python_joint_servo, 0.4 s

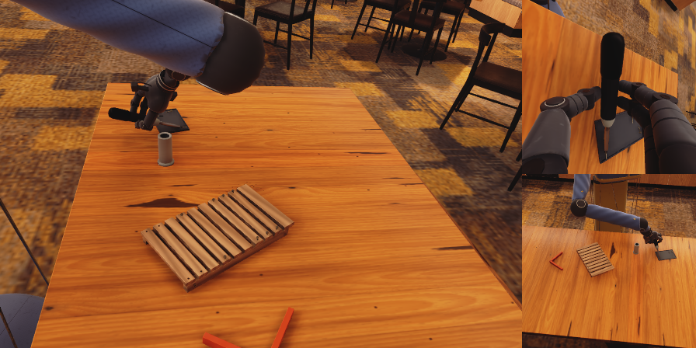R joints 66 21 -99 95 -50 5 77, 578 171 66, -30 53 -79, 24 85 47, 23, tips 0 -22 177, 15 23 178, -15 23 178. Torso joints 862. Base. Camera 275 -962 708, 46 67 -58, 86 -50 10
arm.servo_j([1.145, 0.373, -1.721, 1.653, -0.874, 0.082, 1.342])
arm.gripper.move(0.023)
arm.move_thumb(0.000, -0.022, 0.177)
arm.move_index(0.015, 0.023, 0.178)
arm.move_middle(-0.015, 0.023, 0.178)
torso.move(0.862)
base.move(0.000, 0.000, 0.000)

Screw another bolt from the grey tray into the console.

arm.servo_j([1.095, 0.435, -1.706, 1.724, -0.777, 0.053, 1.324])
arm.gripper.move(0.008)
arm.move_thumb(0.000, 0.001, 0.167)
arm.move_index(0.015, 0.004, 0.171)
arm.move_middle(-0.015, 0.005, 0.171)
torso.move(0.865)
